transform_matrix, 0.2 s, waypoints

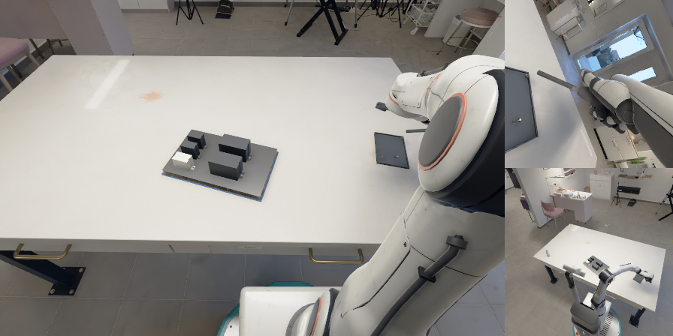R 490 -409 90, -29 -43 -85, 46 -84 27, 0, tips 93 135 113, 30 46 97, 8 45 81, -17 45 74, -41 59 63. Base. Head 0 50. Camera 18 155 592, 64 0 -77, 0 -100 0
matrix: 0.838 0.464 -0.287 0.490 0.319 -0.843 -0.432 -0.409 -0.442 0.271 -0.855 0.090; gripper: 0.000; thumb: 0.093 0.135 0.113; index: 0.030 0.046 0.097; middle: 0.008 0.045 0.081; ring: -0.017 0.045 0.074; little: -0.041 0.059 0.063
base: 0.000 0.000 0.000
head: 0.000 0.874

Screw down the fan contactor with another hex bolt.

matrix: 0.931 0.256 -0.259 0.477 0.177 -0.940 -0.291 -0.381 -0.318 0.225 -0.921 0.067; thumb: 0.091 0.136 0.114; index: 0.030 0.046 0.093; middle: 0.008 0.049 0.081; ring: -0.016 0.048 0.071; little: -0.041 0.059 0.064
